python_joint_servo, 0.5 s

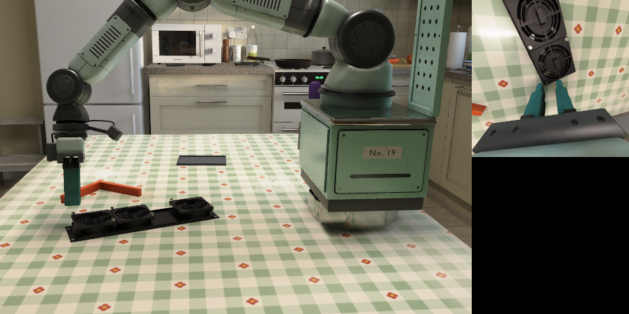R joints 5 68 11 70 7 44 -15, 596 39 60, -1 25 -97, -17 95 25, 24. Camera 362 1009 400, -10 -96 -25, -100 10 1
arm.servo_j([0.080, 1.179, 0.186, 1.223, 0.119, 0.768, -0.266])
arm.gripper.move(0.024)

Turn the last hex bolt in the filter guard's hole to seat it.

arm.servo_j([-0.005, 1.178, 0.199, 1.220, -0.252, 0.766, -0.821])
